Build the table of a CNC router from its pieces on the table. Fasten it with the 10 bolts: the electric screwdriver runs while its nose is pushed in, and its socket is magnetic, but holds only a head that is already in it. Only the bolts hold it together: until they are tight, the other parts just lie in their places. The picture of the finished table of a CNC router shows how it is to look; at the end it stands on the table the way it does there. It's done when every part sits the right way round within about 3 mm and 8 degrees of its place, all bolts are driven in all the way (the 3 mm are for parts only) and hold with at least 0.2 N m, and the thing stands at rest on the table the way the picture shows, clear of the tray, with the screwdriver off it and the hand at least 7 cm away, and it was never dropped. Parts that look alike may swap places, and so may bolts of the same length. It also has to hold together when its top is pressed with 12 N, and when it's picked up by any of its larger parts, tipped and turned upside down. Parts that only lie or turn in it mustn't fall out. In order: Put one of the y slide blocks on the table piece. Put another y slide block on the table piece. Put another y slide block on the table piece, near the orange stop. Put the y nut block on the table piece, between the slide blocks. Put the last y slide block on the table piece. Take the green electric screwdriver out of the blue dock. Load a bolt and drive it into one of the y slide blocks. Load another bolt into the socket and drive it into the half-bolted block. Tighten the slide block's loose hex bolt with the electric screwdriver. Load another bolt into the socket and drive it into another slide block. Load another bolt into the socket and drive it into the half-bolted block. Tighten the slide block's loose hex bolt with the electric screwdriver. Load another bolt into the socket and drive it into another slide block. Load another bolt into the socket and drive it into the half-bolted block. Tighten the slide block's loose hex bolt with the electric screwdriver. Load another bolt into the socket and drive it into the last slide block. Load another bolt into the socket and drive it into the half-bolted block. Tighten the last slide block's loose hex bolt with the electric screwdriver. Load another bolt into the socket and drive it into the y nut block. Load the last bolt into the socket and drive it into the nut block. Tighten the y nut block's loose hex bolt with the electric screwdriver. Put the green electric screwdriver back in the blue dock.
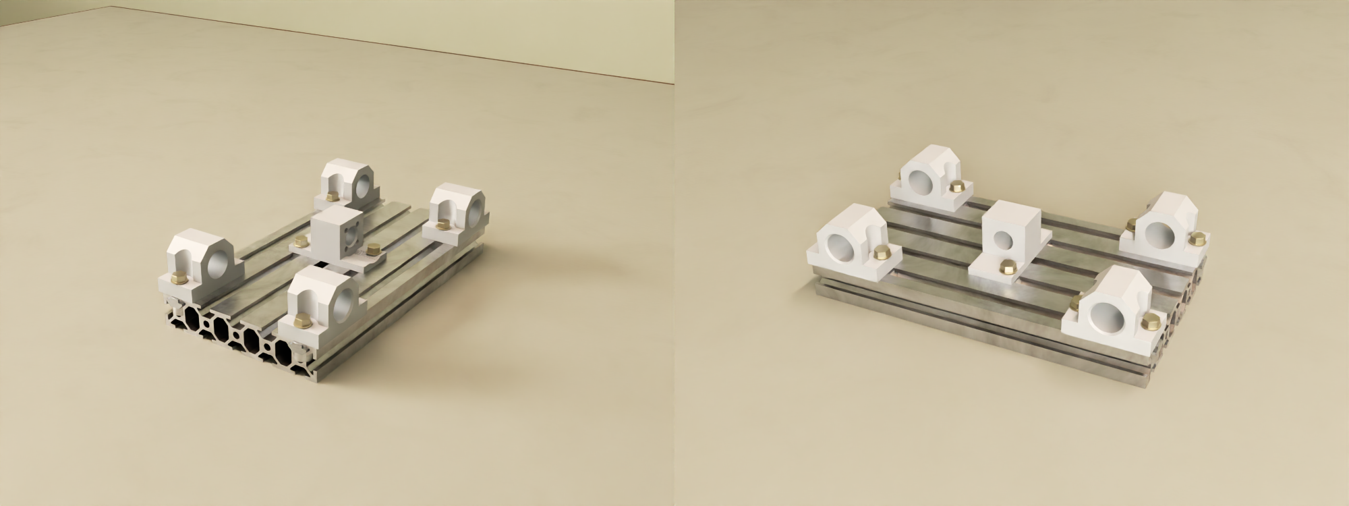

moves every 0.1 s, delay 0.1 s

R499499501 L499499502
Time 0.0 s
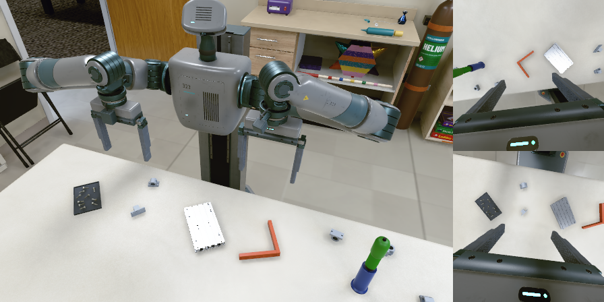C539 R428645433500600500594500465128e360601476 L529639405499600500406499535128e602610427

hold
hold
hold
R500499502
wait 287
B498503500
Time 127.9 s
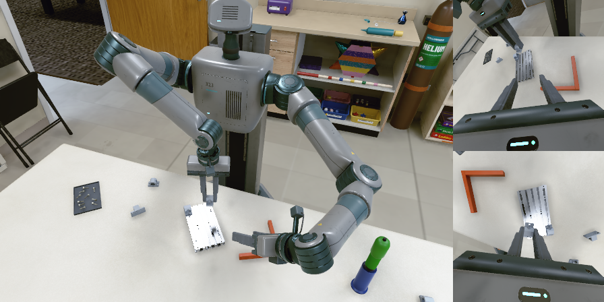C539 R489695434500600500400500495023e424582467 L518687389453567557588540525061e602655417

R497529525500479500500 L527505487469518492500
R498532517500486500500 L528504487469519491500
R499530510 L528503487470520490500
R499524506 L527502486471520488500
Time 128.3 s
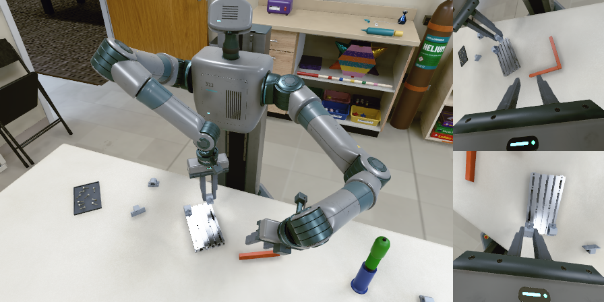C539 R488705442500600500404500472023e423587464 L527689384470587538593535493046e606649419

L527501486473521487500
L526500486475521486500
L524499488478519487500e509482503
R499500501 L521499490482516488500e508480503
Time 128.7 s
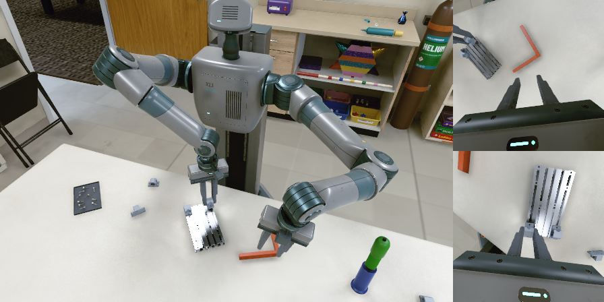C539 R488709443500600500405500470023e424589463 L536690379491599512591513461046e609645420

L516499493487512491500
L510500496492508494500
L505500498495505496500
hold
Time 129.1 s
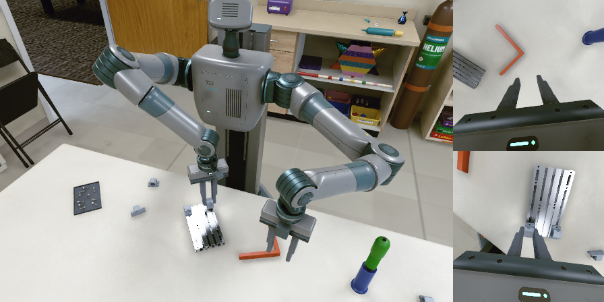C539 R487709443500600500405500470023e424588462 L541690377499600502587501451046e612641421

L500498501499501499500
hold
hold
hold
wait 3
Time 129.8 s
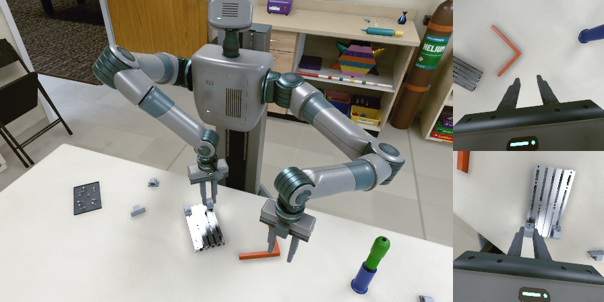C539 R487709443500600500405500470023e424588462 L541690377501600500587500450046e611640420

L500499501
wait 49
R499501501
R499503501
R499505501
R499505501
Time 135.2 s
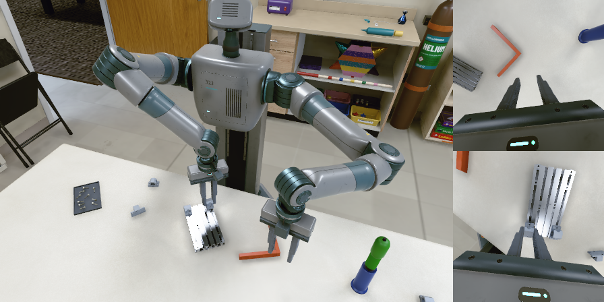C539 R487711443500600500405500470023e424589462 L541690377501600500587500450046e612640421

R499505501
R499504502
R500503502
R500503502
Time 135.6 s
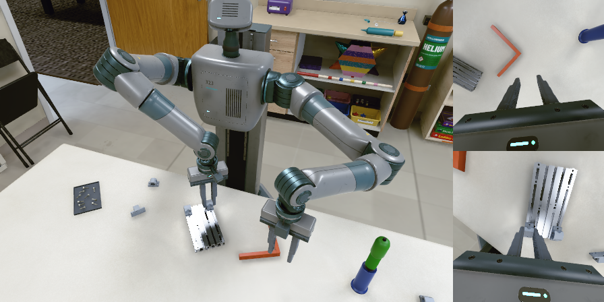C539 R487712443500600500405500470023e425590461 L541690377501600500587500450046e612640421

R500502501
R500499501
hold
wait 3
R499499501
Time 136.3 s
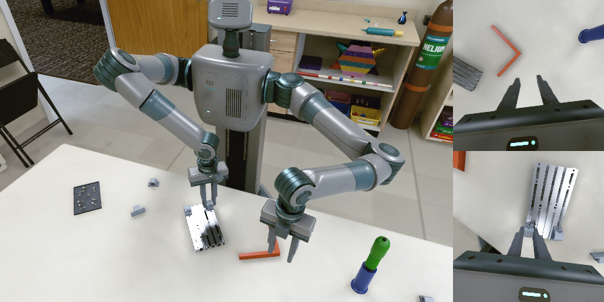C539 R487712443500600500405500470023e425590461 L541690377501600500587500450046e612640421

hold
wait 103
R500499501500500500517 L500499502500499500503
L503500506500498501500
R500497501 L508501512501495502495
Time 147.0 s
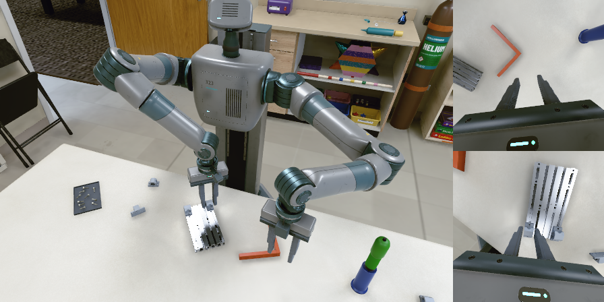C539 R487712443500600500405500470040e425590461 L541690377500600500587500451049e612640421

R499492501 L515501522502491504500
R498483501500500500506 L523501533503487505500
R496471502 L530502543504482507500
R489465503 L536503551506479508500
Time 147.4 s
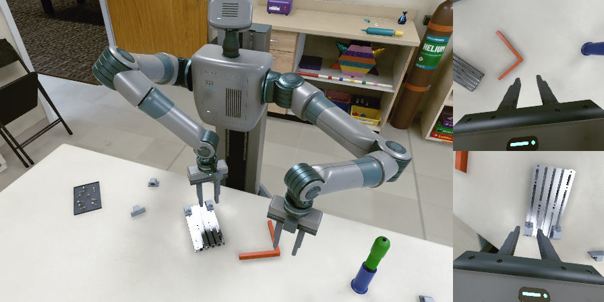C539 R487707443500600500405500470046e423587463 L549691387494600503593507465044e622642427

R474467504 L539503555507476509500
R458474506 L540504556509475509500
R443482509 L541503554510474510500
R435487511e443492531 L544502551512473510500
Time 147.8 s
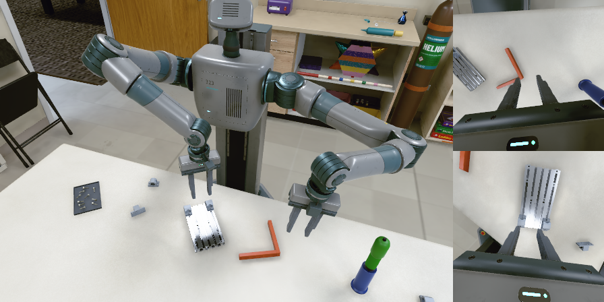C539 R474698444500600500405500470046e411582470 L562693404482598508598519492044e641641444

R432489513 L548501546513472510500
R432489513500500500500 L551500539515470510500
R432489514 L553499531516469509500
R431490514e438511543 L555498523518469509500
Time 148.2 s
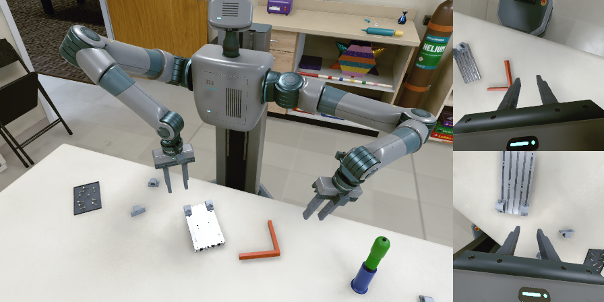C539 R452695448500600500405500470046e392581482 L578694416468593515592527528044e657635466

R430491513 L556499514519469508500
R431491513e440521549 L557499508520470508500
R433491513e443527549 L559499504521470507500
R440492512 L560499498522471507500
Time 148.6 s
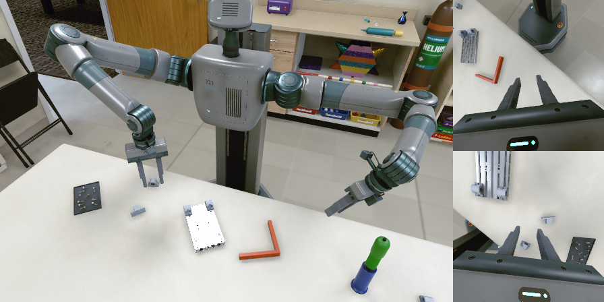C539 R430692452501600500405501470046e372586498 L597694419453585522574525562044e663629481

R452493510 L559501487522473506500
R467495507 L554504474521476505500
R482497504 L545508460519481504500
L535511450515485503500
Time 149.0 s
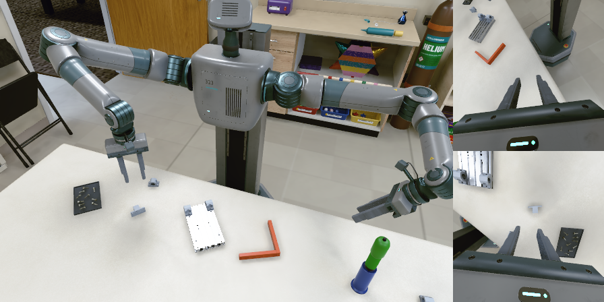C539 R420691454500600500405500470046e363591508 L614695410441576527554512583044e662630478

L527513443512489502500
L520514441510491501500
L515515444508493500500e458530432
L511518449507494500500
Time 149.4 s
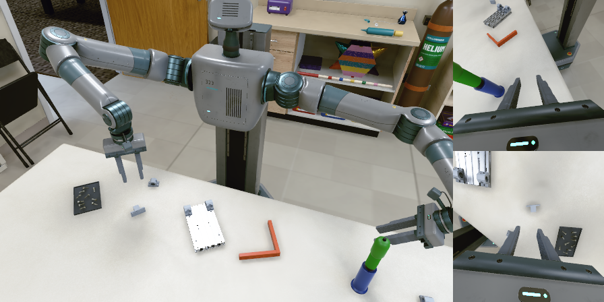C539 R420691454500600500405500470046e363591508 L621700392436571529544503590044e652641459

L507524459505496500500
L504531469503497499500
L501532481502499499500
L500527490
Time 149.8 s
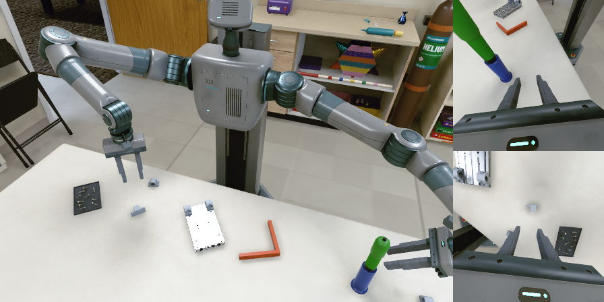C539 R420691454500600500405500470046e363590508 L623709382435570530541500591044e639648442

L499518497
hold
hold
hold
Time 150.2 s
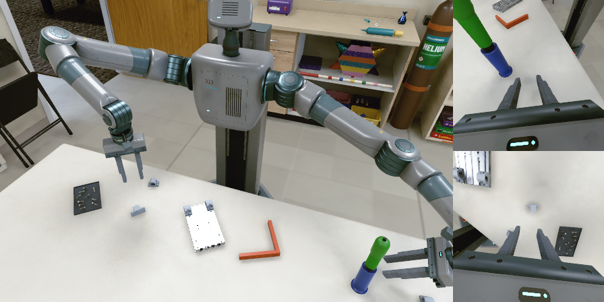C539 R420691454500600500405500470046e363590508 L623713381435570530541499591044e635650439

L499499501
hold
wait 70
L500498500498501499500
L502497499496503499500
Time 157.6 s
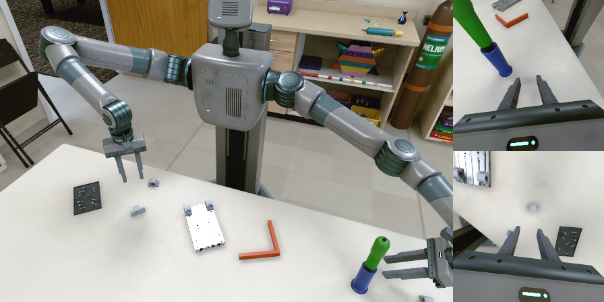C539 R420691454500600500405500470046e363590508 L623713381436570530542500591044e635650439

L505496496491507497500
L507495492487511496500
L511494488482517494500
L514493485478521492500
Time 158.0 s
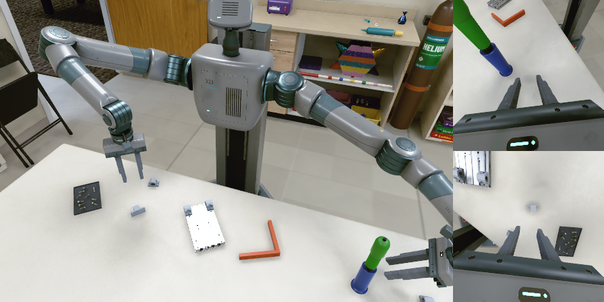C539 R420691454500600500405500470046e363590508 L626712378441576528551509585044e636648440

L516492483476525491500
L517492482476526490500
L517492481477528489500
L518492481479528488500
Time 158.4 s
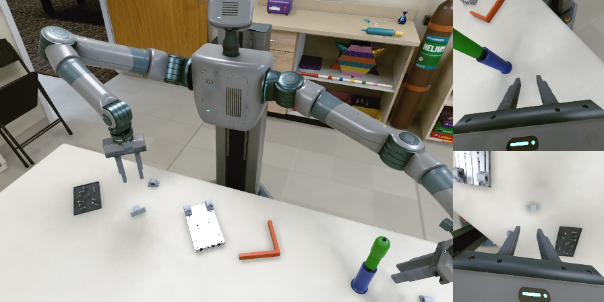C539 R420691454500600500405500470046e363590508 L631710372457588521574522563044e638644441

L518491480480529488500
L518491479482530487500
L519490479483531487500
L518490480484531486500
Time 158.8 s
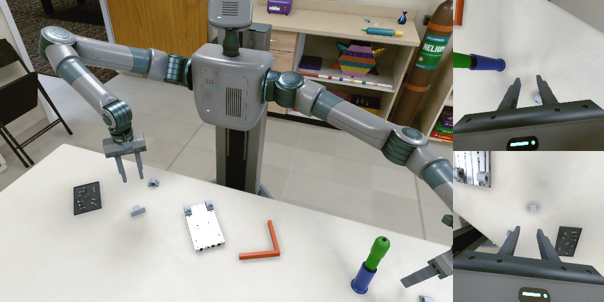C539 R420691454500600500405500470046e363590508 L636708366473595514591521535044e639641442

L518490480486531485500
L517490482488530485500
L515492484490526487500
L512496487493521489500
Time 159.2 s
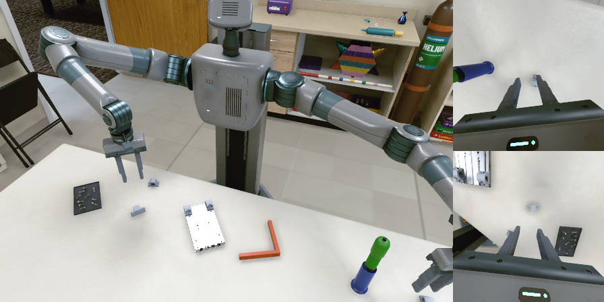C539 R420691454500600500405500470046e363590508 L642705360491599505600509500044e639639442

L509502492495514492500
L505508496497509495500
L502509499
hold
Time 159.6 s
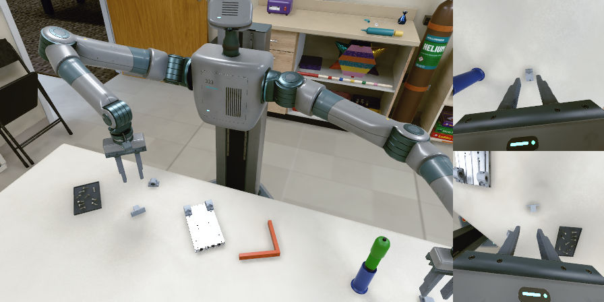C539 R420691454500600500405500470046e363590508 L645707356500600501599500483044e640639442

hold
hold
hold
hold
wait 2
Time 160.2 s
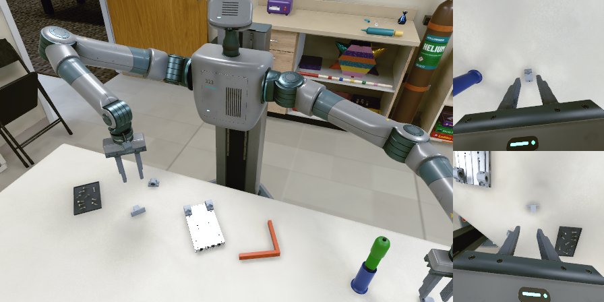C539 R420691454500600500405500470046e363590508 L645708356501600500599499483044e640640442

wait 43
L500503501
L501509500
L501516500
L500520500
L500520501
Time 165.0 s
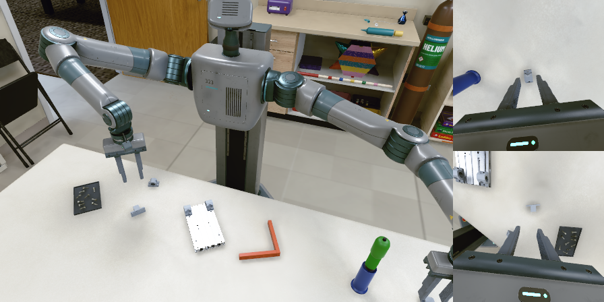C539 R420691454500600500405500470046e363590508 L645711356501600500599499483044e639641442

L499518502
L499512501
L499507501
hold
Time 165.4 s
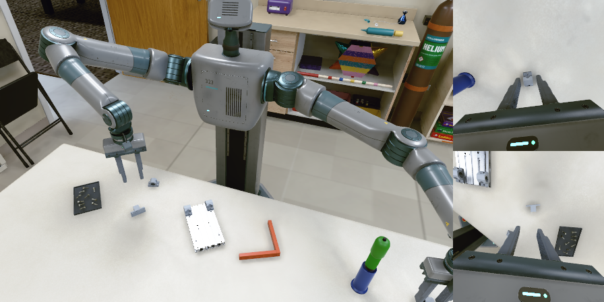C539 R420691454500600500405500470046e363590508 L645717356501600500599499483044e639643442

hold
hold
L500498501500500500460
L500498501500500500460
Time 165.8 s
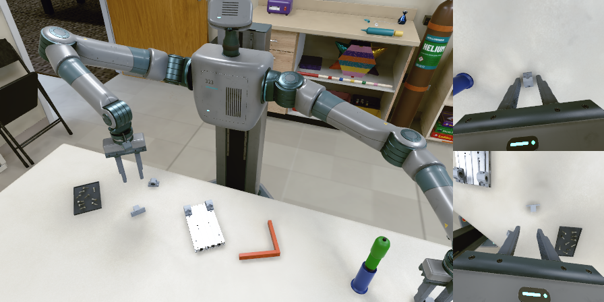C539 R420691454500600500405500470046e363590508 L645718356501600500599499483044e639643442

L500498501500500500460
L499498502500500500490
L499498502500500500490
L499498501500500500490
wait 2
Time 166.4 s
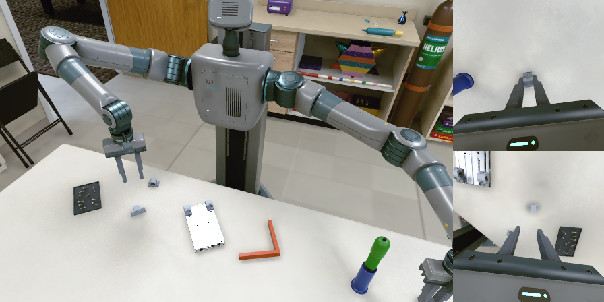C539 R420691454500600500405500470046e363590508 L645718356500600501599500483023e638643441

hold
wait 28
L500494502
L500488502
L500477506
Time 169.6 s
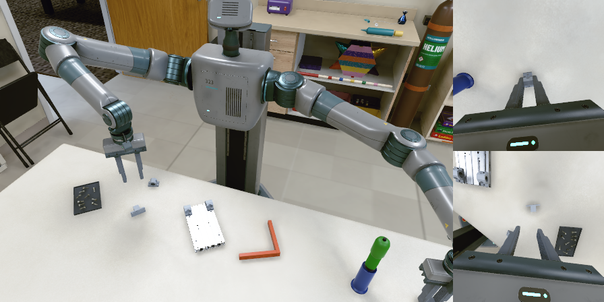C539 R420691454500600500405500470046e363590508 L645716356501600501599500483023e639643442

L499465511500502500500
L498461523500505500500
L497464539500508500500
L495470554500511500500
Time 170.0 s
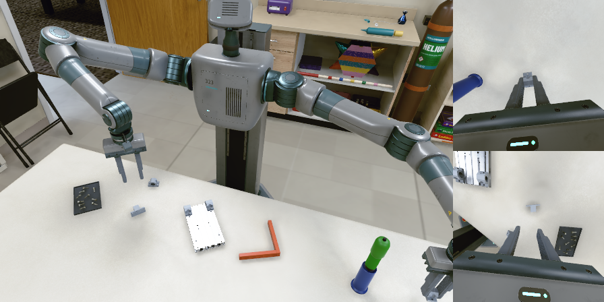C539 R420691454500600500405500470046e363590508 L645706362501600500598499479023e645639448

L493474565500513501500
L489477568501515501500
L484478568501517501500
L476481565502520501500e523490548
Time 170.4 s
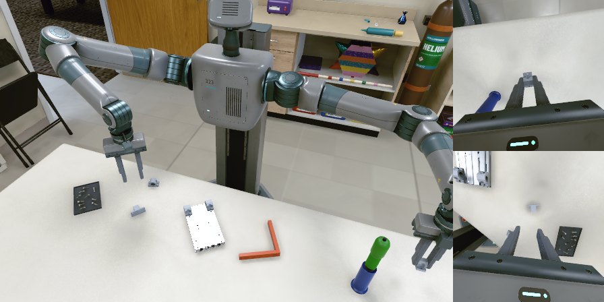C539 R420691454500600500405500470046e363590508 L641698384502600499592498462023e657633467

L469484562502523501500
L458488555502527501500
L448491546501531501500
L439495538501533501500
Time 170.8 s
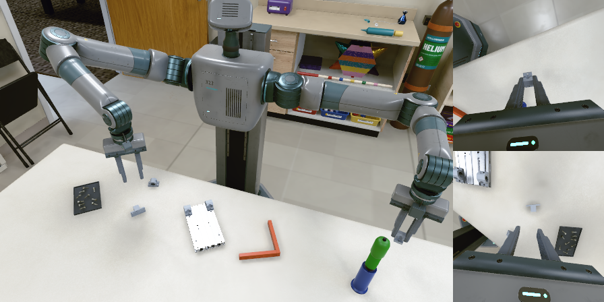C539 R420691454500600500405500470046e363591508 L630694399501600499580498440023e662631479

L435498532501535501500
L432500529501535501500
L431500526501536501500
L430499523501536501500
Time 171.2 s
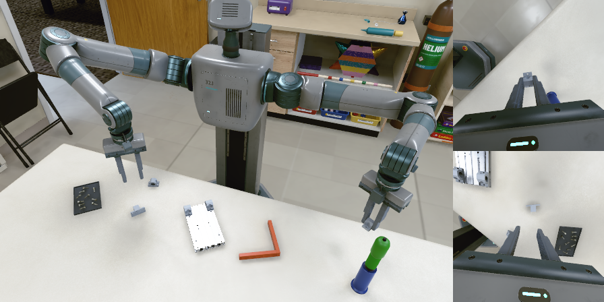C539 R420691454500600500405500470046e363591508 L610694408501600499552498414023e661631477

L429499520501536501500
L428500516501535501500e479508456
L427502512501534500500
L427503508500534500500e468507445
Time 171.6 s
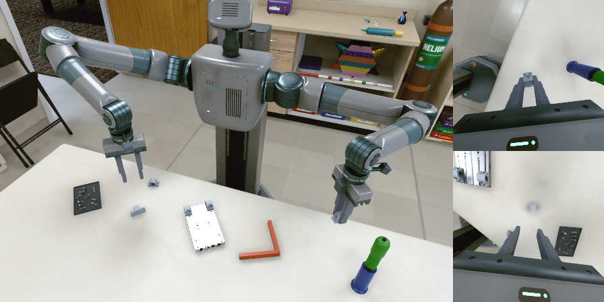C539 R420691454500600500405500470046e363590508 L587694413501600499515499401023e655634464

Re500503500 L428504505500533500500
L429504501500533501500e458508442
L429505499500532501500
L429503497500532501500
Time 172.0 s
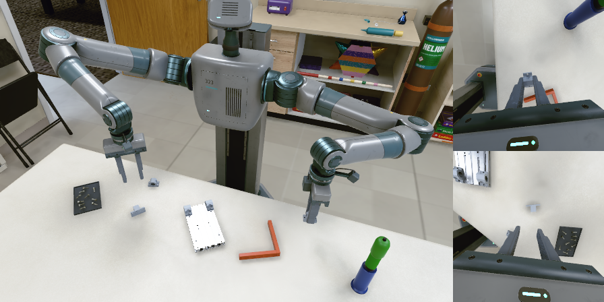C539 R420691454500600500405500470046e363591508 L564696414501600500479500402023e643638446

L428502497500532500500
L428502496500532500500
L429503496500532500500
L429504496500532501500
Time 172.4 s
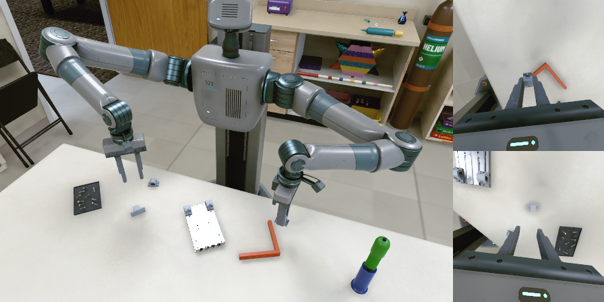C539 R420691454500600500405500470046e363591508 L542697412501600500446500416023e624640429

L429505497500532501500
R500499501 L428505497499532501500e432505465
L428505496499532501500
L431505496499530501500
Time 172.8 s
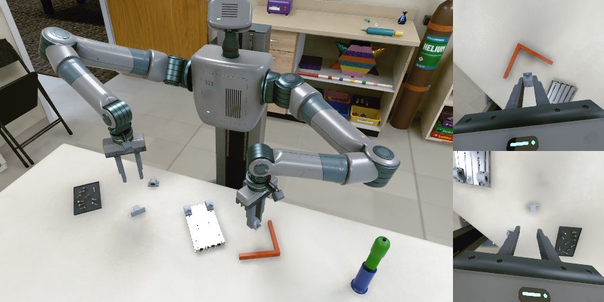C539 R420691454500600500405500470046e363590508 L516699410500600500417500444023e603642417

L436506497499528501500
L447511498500523501500
L460520499499518501500
L475525499499511500500
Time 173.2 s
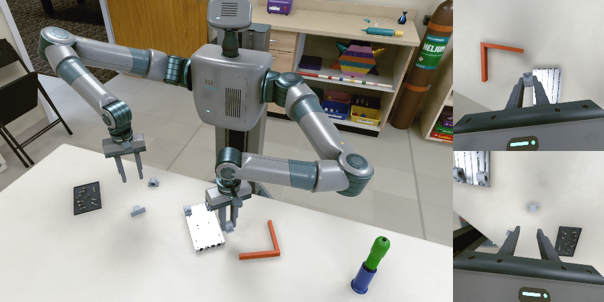C539 R419691454500600500405500470046e363590508 L501703409500600500407500464023e586644411

L486525500499506500500
L494519500
hold
hold
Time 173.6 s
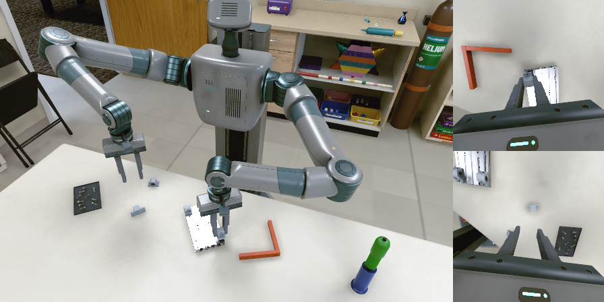C539 R420691454500600500405500470046e363590508 L497710409500600499405500469023e582648411

hold
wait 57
L501502501
L501504501500501500500
L501505500
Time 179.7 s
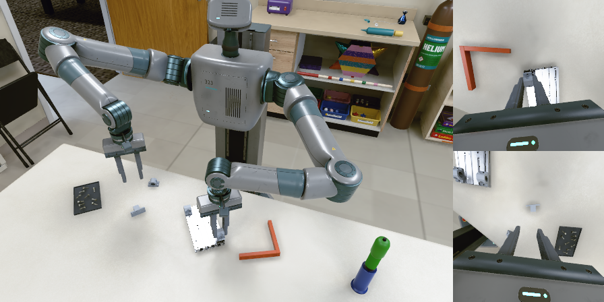C539 R420691454500600500405500470046e363590508 L497711409500600499405500469023e582649411

L500505500
L500504500
L500504500
L500503500
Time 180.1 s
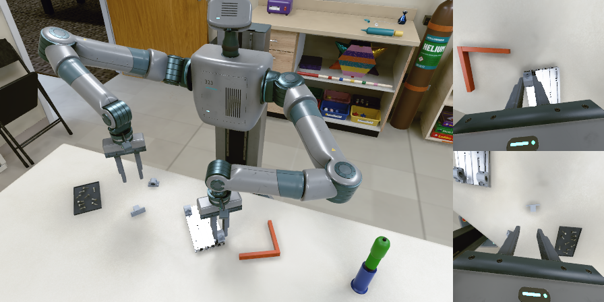C539 R420691454500600500405500470046e363590508 L497712409500600499405500470023e582650411

L500503501
L501499501
hold
hold
hold
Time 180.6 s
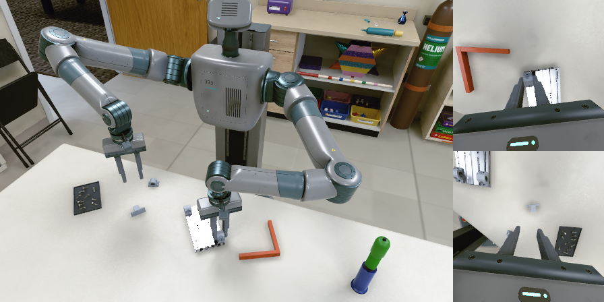C539 R420691454500600500405500470046e363590508 L497713409500600499405500470023e582650411

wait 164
R501500500500500500526 L500499500500500500516
R502503496500499500500
R503508491500498500500
R505517480500495500500 L501495501
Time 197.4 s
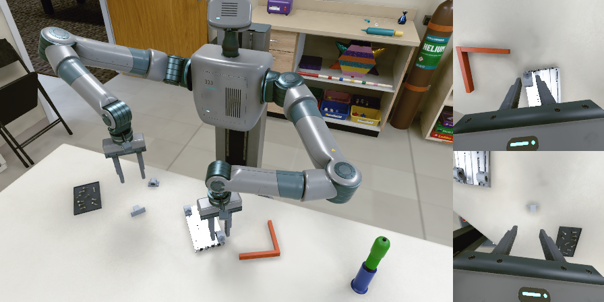C539 R420692452500600500405500469072e363591507 L497713409500600499405500470039e582650411

R507526471500493500500 L501489500
R507533464500492500500 L501478500
R507536463499492500500 L500470500
R505533473499494500500 L500469501
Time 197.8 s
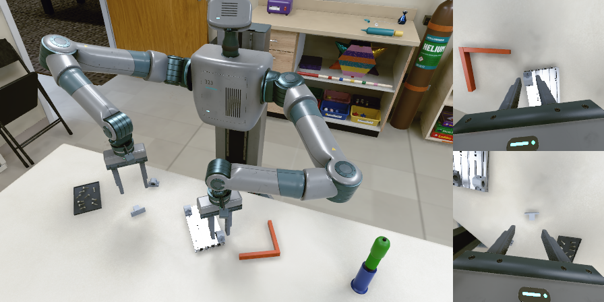C539 R422701442500600501408501462072e367597496 L497707409500600499405500470039e582647411

R504526484499496500500e509516480 L500474502
R502516494 L501483503
R501508499
hold
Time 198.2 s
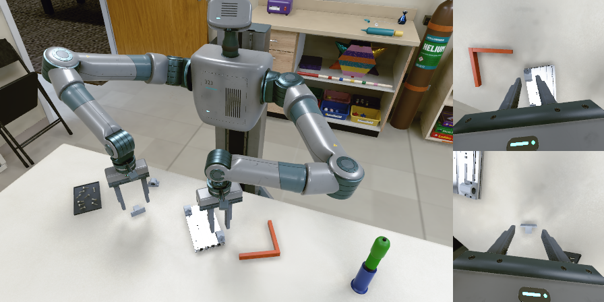C539 R423708438500600501409500459072e369601492 L497701409500600499405500470039e582643410

hold
hold
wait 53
R501500500500499500500
R501501500500497500500
